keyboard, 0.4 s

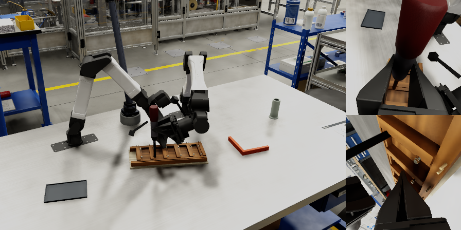R -20 827 1256, 54 58 -62, -25 81 54, 0. L -54 705 1202, -92 38 -14, -14 2 99, 29. Camera 873, 1 48 88, 100 -2 0

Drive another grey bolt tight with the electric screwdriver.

L> d3 r2 w1 j1 x10
